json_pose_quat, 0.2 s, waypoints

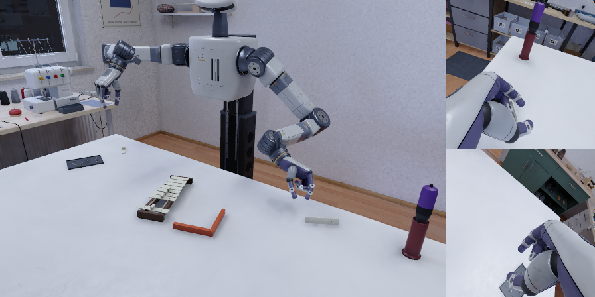R 520 -200 293, 0 0 -100, 100 0 0, 23, tips 15 20 124, 15 73 125, 6 44 74, -10 40 66, -21 39 60. L 395 585 93, 66 38 -65, 50 -87 0, 13, tips 15 -27 125, 16 -67 126, 6 -43 74, -10 -40 66, -21 -39 60. Base. Camera 1266 907 617, -75 -54 -38, -59 81 1
{"right": {"position": [0.520, -0.200, 0.293], "rotation": [0.002, -0.708, -0.706, 0.000], "gripper": 0.023, "thumb": [0.015, 0.020, 0.124], "index": [0.015, 0.073, 0.125], "middle": [0.006, 0.044, 0.074], "ring": [-0.010, 0.040, 0.066], "little": [-0.021, 0.039, 0.060]}, "left": {"position": [0.395, 0.585, 0.093], "rotation": [0.108, -0.876, -0.235, -0.407], "gripper": 0.013, "thumb": [0.015, -0.027, 0.125], "index": [0.016, -0.067, 0.126], "middle": [0.006, -0.043, 0.074], "ring": [-0.010, -0.040, 0.066], "little": [-0.021, -0.039, 0.060]}, "base": [0.000, 0.000, 0.000]}

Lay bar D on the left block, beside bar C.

{"right": {"rotation": [0.001, -0.708, -0.706, 0.000], "middle": [0.006, 0.043, 0.074]}, "left": {"position": [0.355, 0.607, 0.079], "rotation": [0.110, -0.875, -0.236, -0.408], "index": [0.015, -0.066, 0.126]}}
